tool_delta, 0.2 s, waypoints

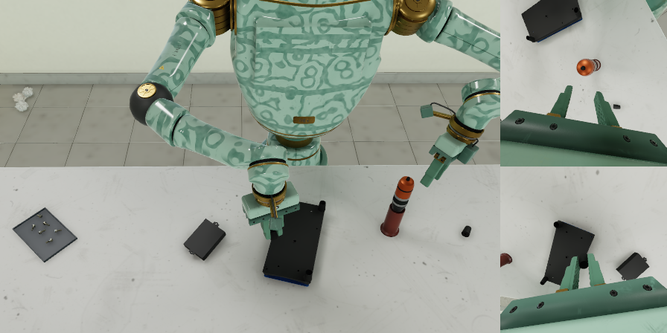R 58 861 625, 9 100 -2, -94 8 -33, 17. L 416 788 724, -25 96 -12, 70 27 66, 42. Base. Camera 1772, 1 72 69, 100 -1 0

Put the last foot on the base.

R509512529492496467483 L475532516490491532500 B500500500
